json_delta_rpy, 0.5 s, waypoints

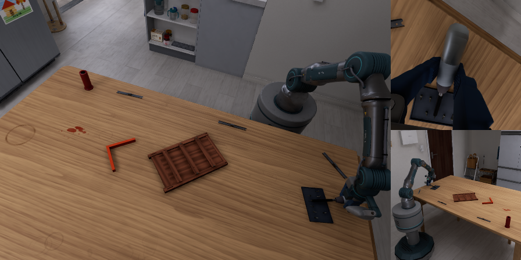R 589 269 37, -8 27 -96, 96 26 -1, 29. Base. Camera 1111 -303 887, -60 -13 -79, -32 94 9

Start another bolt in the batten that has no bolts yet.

{"arm": {"position": {"x": 3.4, "y": -11.5, "z": -1.1}, "rotation": {"roll": 0.0, "pitch": 0.1, "yaw": 0.0}, "grip": 0.00}, "base": {"forward": 0.0, "left": 0.2, "turn_left": 0.0}}
